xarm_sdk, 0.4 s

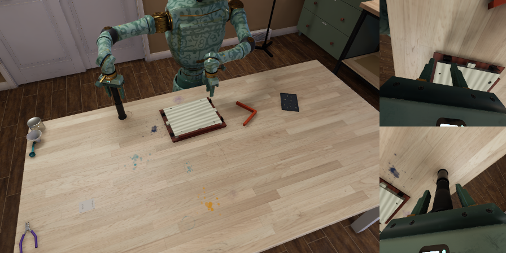R 472 -588 161, 0 0 -100, -51 -86 0, 62. L 520 -76 75, 0 -1 -100, 100 3 0, 40. Base. Camera 1552 -535 1030, -64 20 -74, 32 95 -1
right.set_servo_cartesian([471.5, -588.2, 161.3, -179.9, -0.1, -30.5])
right.set_gripper_position(480)
left.set_servo_cartesian([520.3, -76.2, 74.9, 179.8, 0.4, 91.8])
left.set_gripper_position(309)
base.move(0.0, 0.0, 0.0)

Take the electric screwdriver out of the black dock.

right.set_servo_cartesian([471.7, -587.6, 161.1, -180.0, 0.0, -30.5])
right.set_gripper_position(0)
